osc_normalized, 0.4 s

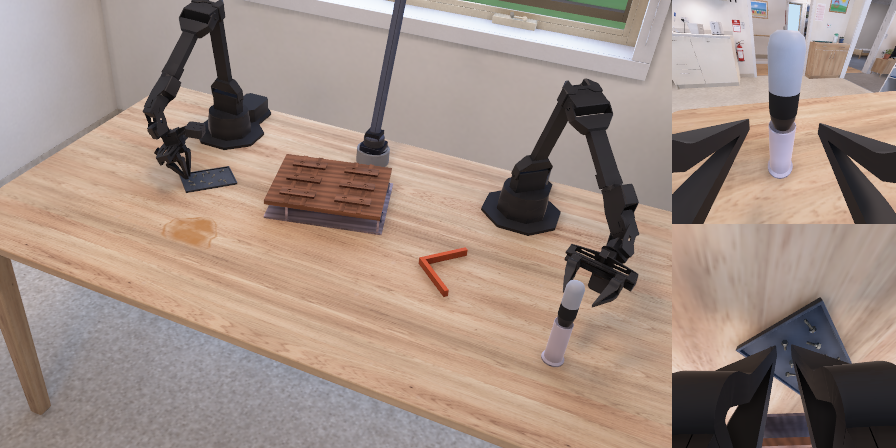R 368 -419 31, -10 37 -92, -96 -26 0, 13. L 524 666 143, 92 -27 -29, -28 -96 -1, 62. Camera 1721 614 1085, -74 -31 -59, -42 91 4

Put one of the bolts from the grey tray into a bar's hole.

[-0.003, 0.000, -0.012, 0.000, 0.000, -0.004, 0.60, 0.003, 0.001, 0.001, 0.000, 0.000, 0.000, -0.89]
